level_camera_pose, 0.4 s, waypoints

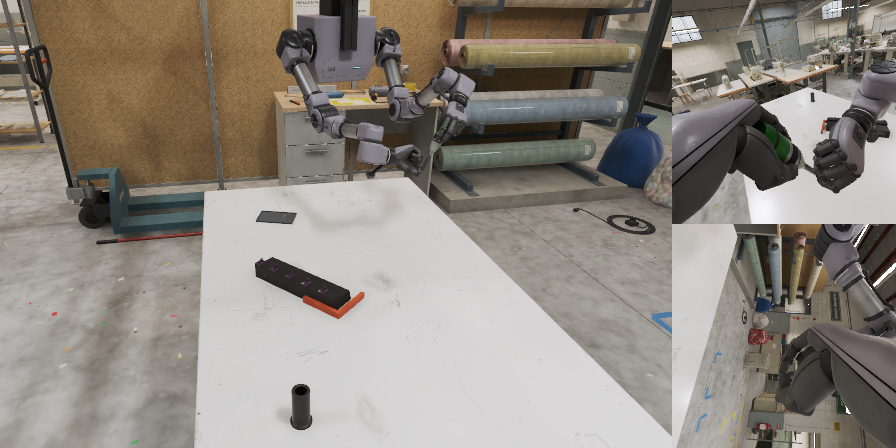R 310 562 1525, 84 51 -17, 32 -24 92, 0, tips 15 40 108, 21 51 109, 5 44 66, -12 42 59, -27 39 54. L 356 448 1549, -44 88 -20, -4 20 98, 29, tips 14 -24 124, 22 -68 125, 5 -68 125, -12 -43 56, -28 -40 51. Base. Camera 831, 1 45 89, 100 -2 0
R577641631584551483532476592000t500500500i500500500m500500500r500500500l500500500 L589612637456588480496520598029t500500500i500500500m500500500r500500500l500500500 B500500500

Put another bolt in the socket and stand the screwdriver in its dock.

R578640631584551483532476592001t502503498i500496498 L589611637457588480496520598014t505467489i500515495m499517493
